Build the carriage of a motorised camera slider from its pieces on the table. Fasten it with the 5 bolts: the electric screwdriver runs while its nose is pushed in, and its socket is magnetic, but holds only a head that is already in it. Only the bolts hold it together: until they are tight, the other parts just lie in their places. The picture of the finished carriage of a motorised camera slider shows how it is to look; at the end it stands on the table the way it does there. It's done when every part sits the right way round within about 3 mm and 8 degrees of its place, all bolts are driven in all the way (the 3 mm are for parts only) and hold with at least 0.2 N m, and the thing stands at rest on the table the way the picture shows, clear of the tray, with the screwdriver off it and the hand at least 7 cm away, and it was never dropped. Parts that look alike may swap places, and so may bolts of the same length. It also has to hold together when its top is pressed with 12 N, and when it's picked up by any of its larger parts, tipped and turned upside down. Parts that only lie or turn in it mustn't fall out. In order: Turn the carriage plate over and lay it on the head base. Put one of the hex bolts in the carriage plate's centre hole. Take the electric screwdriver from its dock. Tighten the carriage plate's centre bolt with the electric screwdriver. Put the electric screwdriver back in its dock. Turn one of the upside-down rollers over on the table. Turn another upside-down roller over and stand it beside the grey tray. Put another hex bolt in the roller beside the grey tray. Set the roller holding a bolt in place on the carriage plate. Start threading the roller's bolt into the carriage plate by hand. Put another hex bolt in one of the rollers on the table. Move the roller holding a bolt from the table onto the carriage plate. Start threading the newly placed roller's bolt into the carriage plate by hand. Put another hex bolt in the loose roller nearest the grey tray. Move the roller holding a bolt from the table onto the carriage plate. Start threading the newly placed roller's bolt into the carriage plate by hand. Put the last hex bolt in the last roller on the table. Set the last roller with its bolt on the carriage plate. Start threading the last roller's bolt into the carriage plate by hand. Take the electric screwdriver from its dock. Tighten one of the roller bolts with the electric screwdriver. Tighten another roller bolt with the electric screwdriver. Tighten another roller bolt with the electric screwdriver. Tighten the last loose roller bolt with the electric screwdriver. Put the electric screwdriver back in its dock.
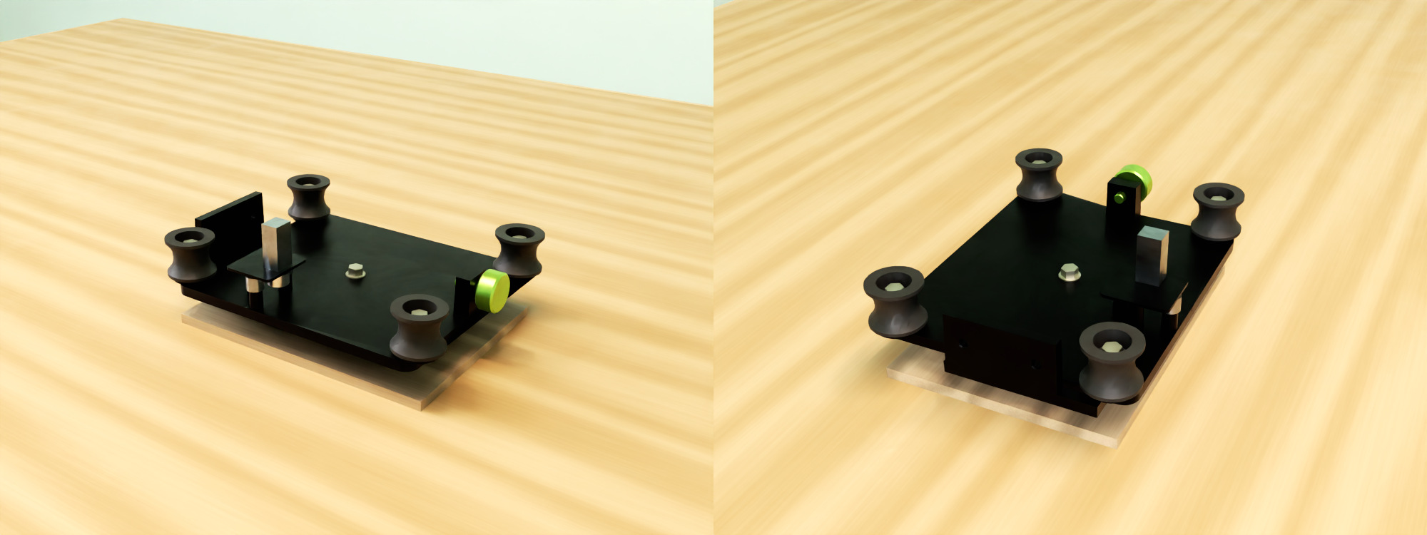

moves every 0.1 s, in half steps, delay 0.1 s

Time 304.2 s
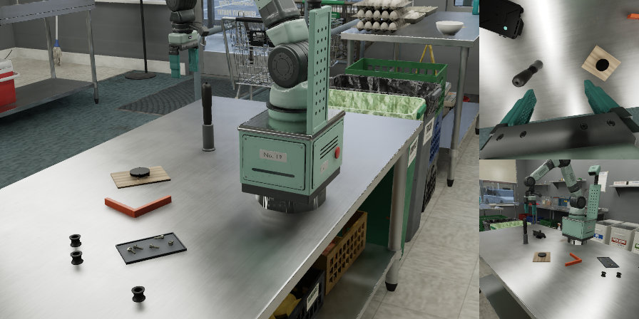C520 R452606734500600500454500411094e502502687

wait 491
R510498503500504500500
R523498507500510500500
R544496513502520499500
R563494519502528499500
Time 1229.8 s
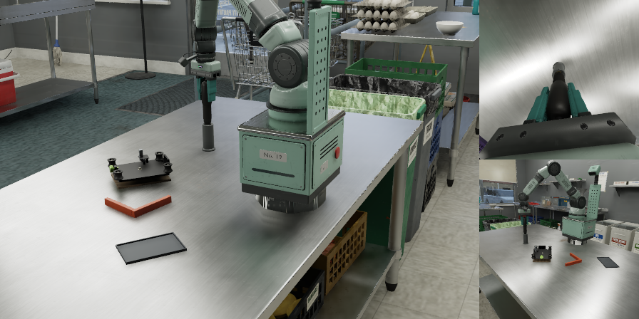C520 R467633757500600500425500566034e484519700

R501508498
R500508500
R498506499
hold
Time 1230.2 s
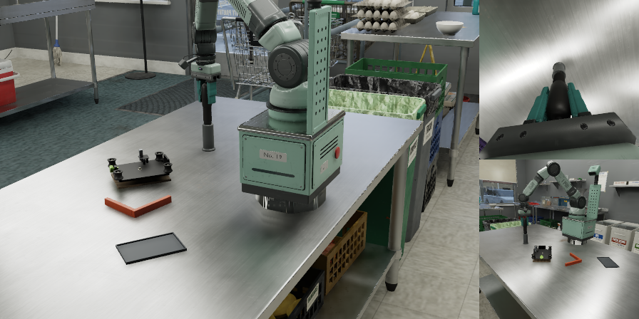C520 R468635757501600500425501566034e483520700

hold
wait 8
R498502499499498502518
hold
hold
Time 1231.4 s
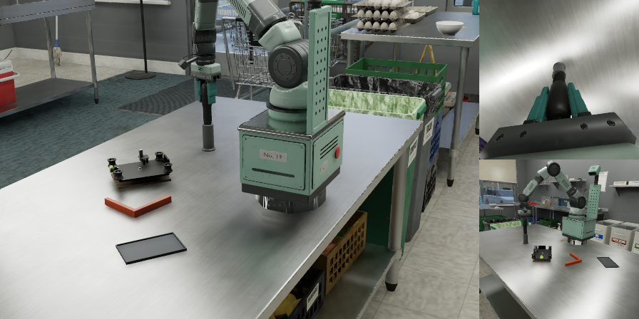C520 R467635757501600500424501565038e483520700

hold
hold
hold
R500498500
R500486500
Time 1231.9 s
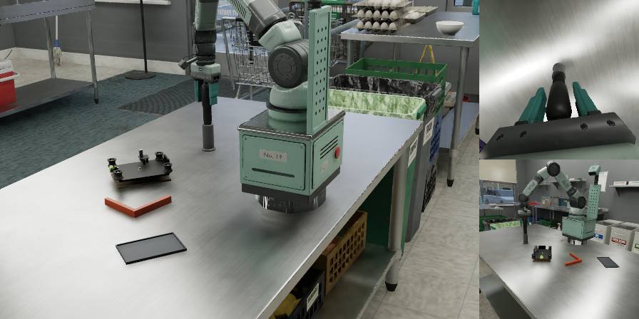C520 R467635757500600500424500565052e484520700

R502470501
R500448500
R498432499
R498422501
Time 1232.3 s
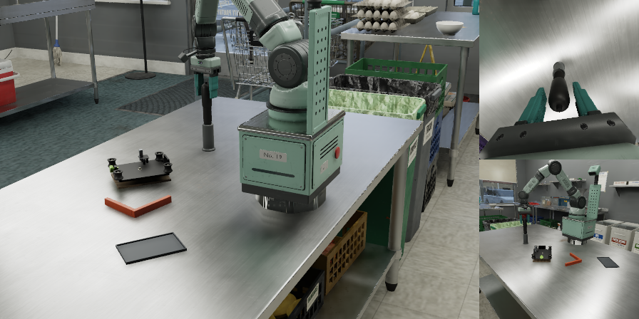C520 R467626757500600500424500565052e486515696

R499428502
R500442500
R502462501
R502482499
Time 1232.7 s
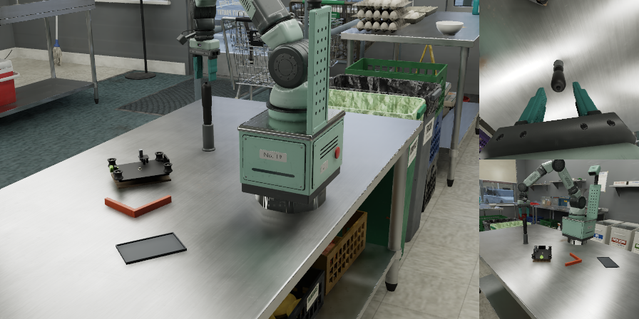C520 R467614757500600500424500565052e490511692

hold
R500500500
hold
hold
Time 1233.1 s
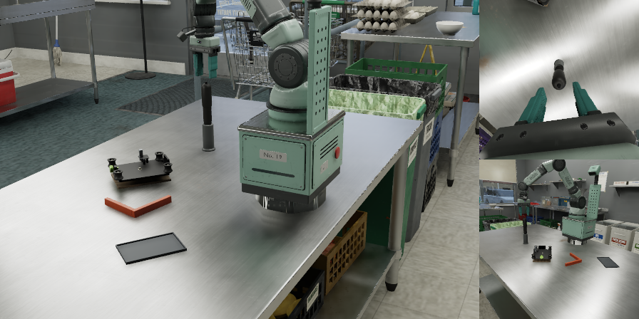C520 R467613757500600500424500565052e490510692

hold
hold
hold
hold
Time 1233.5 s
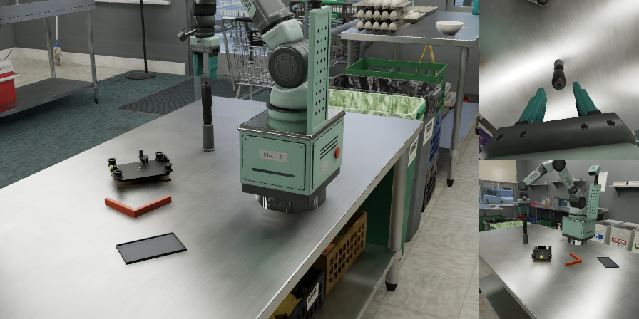C520 R467613757500600500424500565052e490510692

hold
hold
hold
hold
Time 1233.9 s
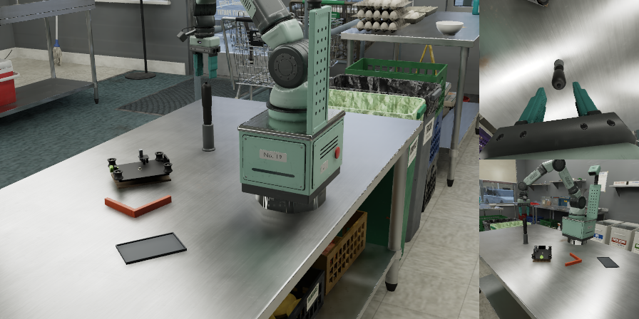C520 R467613757500600500424500565052e490510692

done
